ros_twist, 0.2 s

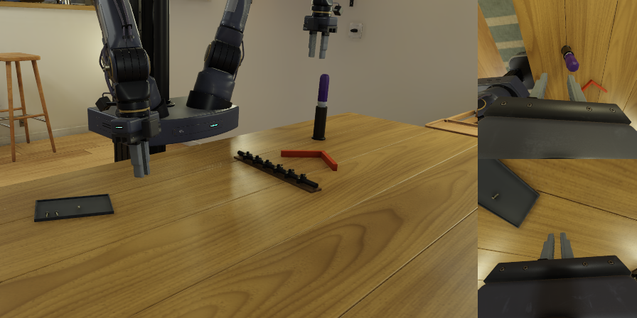R 474 -433 65, 11 4 -99, -35 94 0, 11. L 372 338 283, -1 -1 -100, 98 -18 -1, 38. Base. Camera 1264 -976 397, -65 70 -30, 72 69 5

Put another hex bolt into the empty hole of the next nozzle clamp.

right_twist: {linear: {x: -0.040, y: -0.144, z: -0.010}, angular: {x: 0.11, y: -0.37, z: -0.63}}
right_gripper: {position: 0.011}
left_twist: {linear: {x: 0.000, y: -0.002, z: 0.001}, angular: {x: 0.00, y: 0.00, z: 0.00}}
left_gripper: {position: 0.038}
cmd_vel: {linear: {x: 0.000, y: 0.000}, angular: {z: 0.00}}
